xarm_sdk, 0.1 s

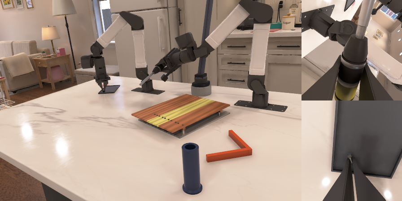R 179 -529 15, 0 0 -100, -79 62 0, 5. L 145 -143 159, -24 -93 -26, 30 -33 89, 31. Camera 1110 585 411, -73 -60 -32, -61 79 -10
right.set_servo_cartesian([179.0, -529.4, 15.0, -179.8, 0.2, -128.2])
right.set_gripper_position(56)
left.set_servo_cartesian([145.3, -143.1, 158.7, 106.3, 21.3, -8.6])
left.set_gripper_position(355)

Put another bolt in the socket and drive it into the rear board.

right.set_servo_cartesian([178.4, -528.7, 15.0, -180.0, 0.2, -128.3])
right.set_gripper_position(0)
left.set_servo_cartesian([145.4, -143.2, 158.9, 106.2, 21.3, -8.6])
left.set_gripper_position(300)
